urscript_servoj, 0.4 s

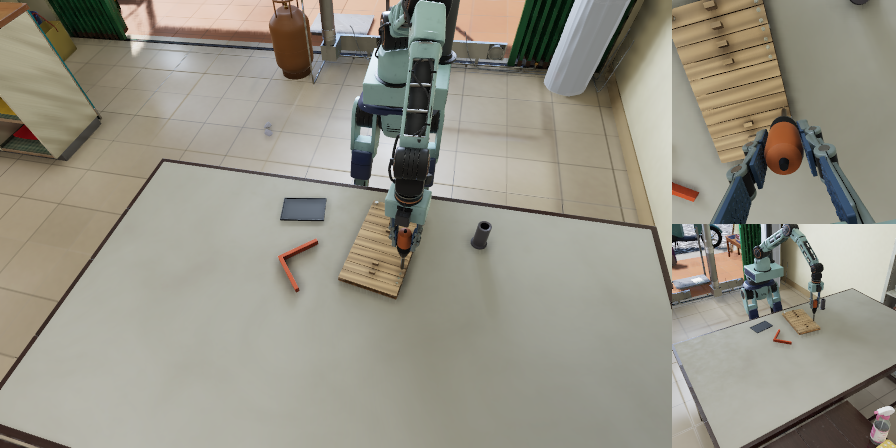R joints -19 49 -14 80 14 52 9, 608 105 165, 0 1 -100, 14 99 1, 37. Torso joints 409. Base. Camera 1201 130 1025, -57 -20 -80, -23 97 -8
servoj([-0.3314, 0.8583, -0.2463, 1.4020, 0.2460, 0.9081, 0.1546])
rq_move(187)
set_torso([0.409])
set_base([0.000, 0.000, 0.0000])

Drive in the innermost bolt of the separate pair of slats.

servoj([-0.3306, 0.8682, -0.2454, 1.3862, 0.2464, 0.9135, 0.1571])
rq_move(205)
